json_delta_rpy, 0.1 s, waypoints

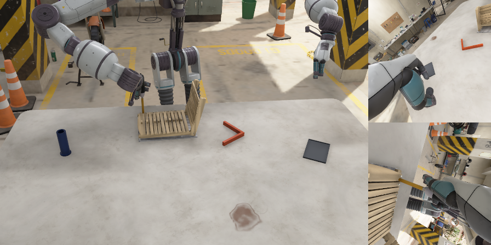R 240 -263 151, -13 88 -46, -95 -24 -19, 0, tips 86 117 98, 31 58 100, 6 49 86. L 603 418 234, 0 0 -100, -71 70 0, 16, tips 24 -33 133, 26 -84 135, 9 -55 93. Base. Camera 1711 -815 966, -75 37 -54, 44 90 0

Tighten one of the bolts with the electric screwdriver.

{"right": {"position": {"x": 0.0, "y": -0.4, "z": -1.2}, "rotation": {"roll": 0.6, "pitch": 0.3, "yaw": -0.1}, "thumb": {"thumb_x": -2.5, "thumb_y": 1.0, "thumb_z": 0.7}, "index": {"index_x": 0.2, "index_y": 0.5, "index_z": -3.5}, "middle": {"middle_x": 1.0, "middle_y": 2.6, "middle_z": -5.3}}, "left": {"position": {"x": 0.6, "y": -0.9, "z": 0.1}, "rotation": {"roll": 0.3, "pitch": 0.0, "yaw": 0.0}, "thumb": {"thumb_x": -0.1, "thumb_y": 0.1, "thumb_z": 0.0}, "index": {"index_x": 0.0, "index_y": -0.1, "index_z": 0.0}, "middle": {"middle_x": 0.0, "middle_y": -0.1, "middle_z": -0.9}}, "base": {"forward": 0.1, "left": -0.7, "turn_left": 0.0}}
